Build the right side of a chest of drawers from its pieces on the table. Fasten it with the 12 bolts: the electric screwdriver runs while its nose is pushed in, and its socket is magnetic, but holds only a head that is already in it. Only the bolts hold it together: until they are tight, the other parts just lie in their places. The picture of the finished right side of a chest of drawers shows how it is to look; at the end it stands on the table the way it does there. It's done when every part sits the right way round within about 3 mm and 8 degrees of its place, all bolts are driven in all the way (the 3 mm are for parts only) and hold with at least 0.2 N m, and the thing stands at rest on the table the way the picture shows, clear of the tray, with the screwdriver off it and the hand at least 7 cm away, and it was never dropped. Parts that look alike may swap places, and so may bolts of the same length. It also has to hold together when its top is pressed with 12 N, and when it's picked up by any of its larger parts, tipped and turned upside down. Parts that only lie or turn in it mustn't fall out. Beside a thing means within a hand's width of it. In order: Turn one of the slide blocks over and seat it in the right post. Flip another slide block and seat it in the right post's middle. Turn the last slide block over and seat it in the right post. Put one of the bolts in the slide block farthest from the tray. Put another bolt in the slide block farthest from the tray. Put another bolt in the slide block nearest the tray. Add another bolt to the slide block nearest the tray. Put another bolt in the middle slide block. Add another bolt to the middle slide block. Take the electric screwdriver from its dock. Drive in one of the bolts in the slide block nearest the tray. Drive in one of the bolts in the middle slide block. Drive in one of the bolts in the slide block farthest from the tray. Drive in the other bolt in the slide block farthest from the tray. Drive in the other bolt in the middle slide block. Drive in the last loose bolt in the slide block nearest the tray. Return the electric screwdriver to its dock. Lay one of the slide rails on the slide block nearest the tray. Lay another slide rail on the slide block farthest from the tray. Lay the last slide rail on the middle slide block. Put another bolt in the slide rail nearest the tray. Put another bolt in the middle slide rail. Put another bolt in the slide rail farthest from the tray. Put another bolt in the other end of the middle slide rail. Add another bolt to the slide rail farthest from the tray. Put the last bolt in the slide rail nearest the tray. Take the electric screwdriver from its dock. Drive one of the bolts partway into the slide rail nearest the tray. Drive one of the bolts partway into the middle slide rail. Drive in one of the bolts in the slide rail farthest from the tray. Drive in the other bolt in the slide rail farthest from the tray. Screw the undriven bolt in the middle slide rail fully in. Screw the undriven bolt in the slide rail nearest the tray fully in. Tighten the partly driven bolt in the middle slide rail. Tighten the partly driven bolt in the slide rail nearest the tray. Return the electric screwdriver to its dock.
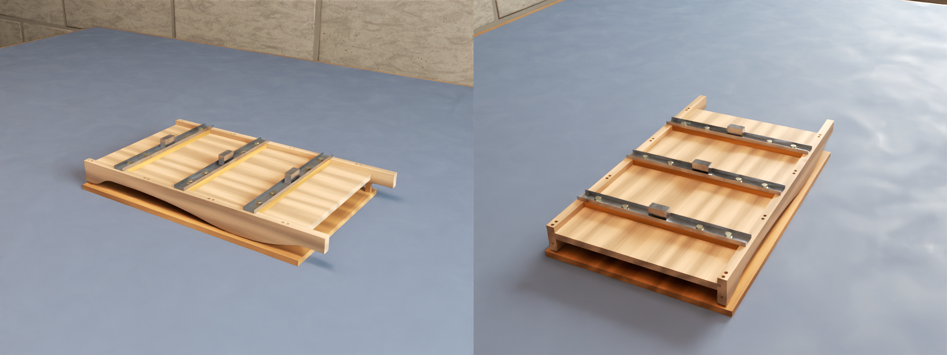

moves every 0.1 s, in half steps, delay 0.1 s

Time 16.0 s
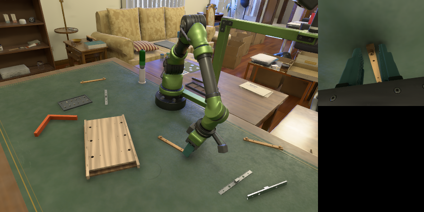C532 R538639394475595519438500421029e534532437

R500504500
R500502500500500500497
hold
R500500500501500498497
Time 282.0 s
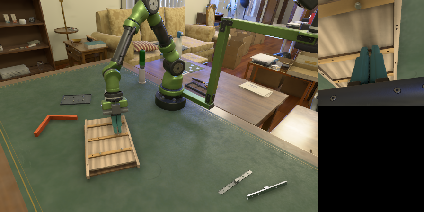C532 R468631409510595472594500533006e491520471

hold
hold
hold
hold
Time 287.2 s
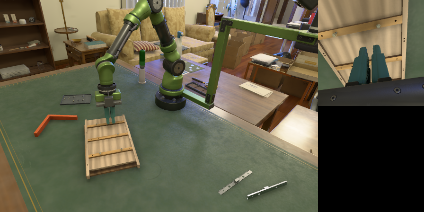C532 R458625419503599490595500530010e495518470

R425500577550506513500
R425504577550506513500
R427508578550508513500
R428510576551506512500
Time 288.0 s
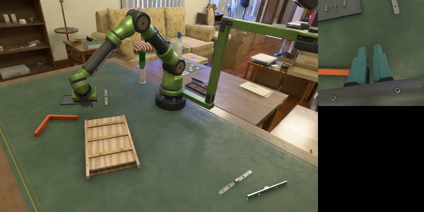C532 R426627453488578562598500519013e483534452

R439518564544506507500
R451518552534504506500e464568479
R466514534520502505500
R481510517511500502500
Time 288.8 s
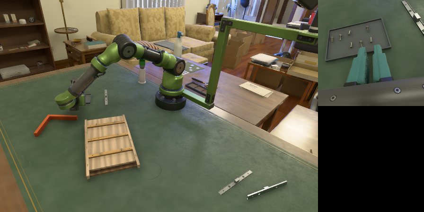C532 R410632468487550586599500515013e473554443

hold
hold
hold
hold
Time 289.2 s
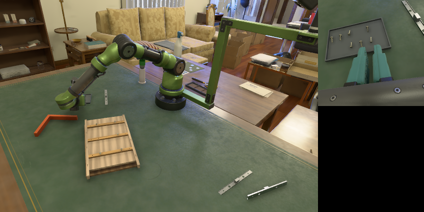C532 R410632468487550586599500515013e473554443

hold
hold
hold
hold
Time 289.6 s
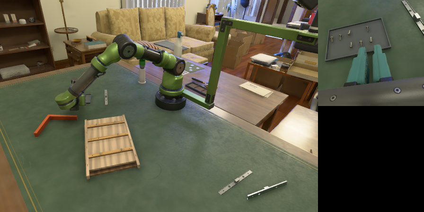C532 R410632468487550586599500515013e473554443

hold
hold
hold
hold
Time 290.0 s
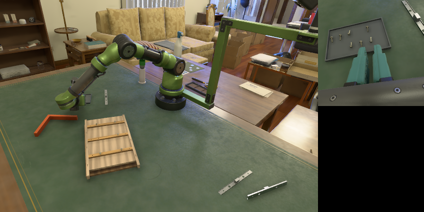C532 R410632468487550586599500515013e473554443

hold
hold
hold
hold
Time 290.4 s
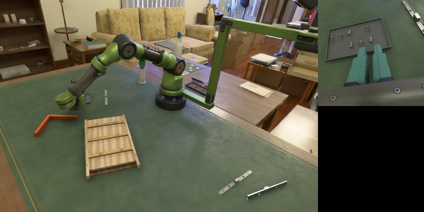C532 R410632468487550586599500515013e473554443

hold
hold
hold
hold
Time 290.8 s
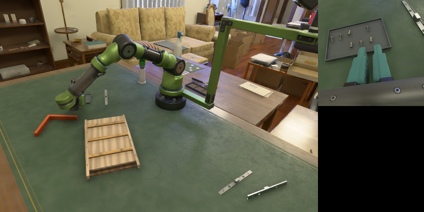C532 R410632468487550586599500515013e473554443

hold
hold
hold
hold
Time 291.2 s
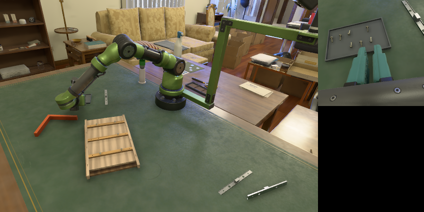C532 R410632468487550586599500515013e473554443

hold
hold
hold
hold
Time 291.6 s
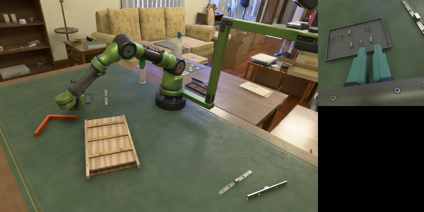C532 R410632468487550586599500515013e473554443

hold
hold
hold
R498500508500502500500
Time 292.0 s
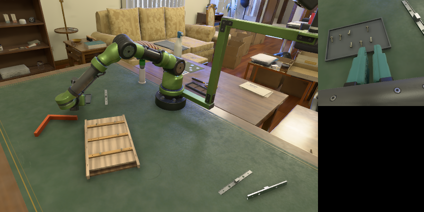C532 R410632468487550586599500515013e473554443

R496502519500504500500
R494506534500506500500
R492510549500506500500
R492514549500504500500
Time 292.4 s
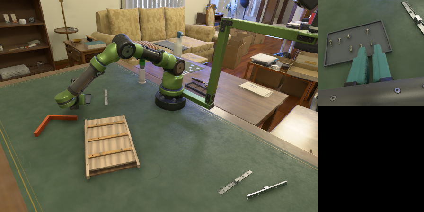C532 R409632472490550586599500512013e471555445

R495516544500504500500
R497518528
R499518518
R500514507
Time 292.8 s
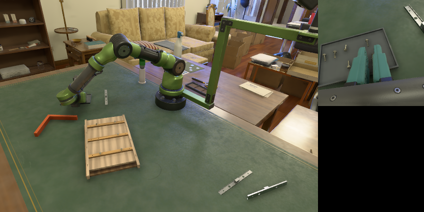C532 R408636482492550586600500509013e468556448

R500508500
hold
hold
R500502500498500499487
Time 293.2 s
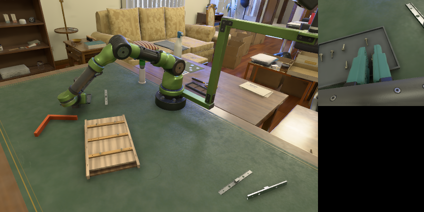C532 R408638483492550586600500509013e467557448

hold
hold
hold
R502502501500500500500
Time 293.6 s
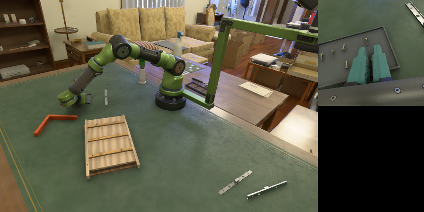C532 R407638483492550586600500509007e467556448

hold
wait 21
R501500498
R501494498
R505482491496500500500
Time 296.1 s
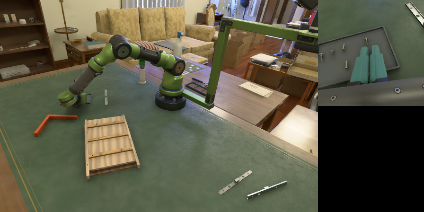C532 R408638482492550586600500509006e468556448

R513466478491498499500
R522458459482496499500
R532454442472496497500
R539456430464494495500
